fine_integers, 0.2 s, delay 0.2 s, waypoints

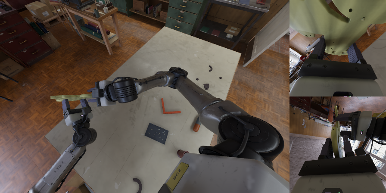R 502 -31 365, 71 55 -44, -70 57 -43, 30. L 579 50 313, 94 -30 18, -7 -66 -75, 64. Base. Head -45 62. Camera 205 -45 733, 33 -33 -88, -71 -71 0
50193,-3094,36525,-11104,16973,928,3013,57925,5010,31319,-14775,9868,-20569,6448,0,0,0,-7848,10824

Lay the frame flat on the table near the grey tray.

47948,-4888,37912,-11087,16973,909,3013,57899,5011,31327,-14656,9735,-20642,5163,-9,22,9,-7803,10831
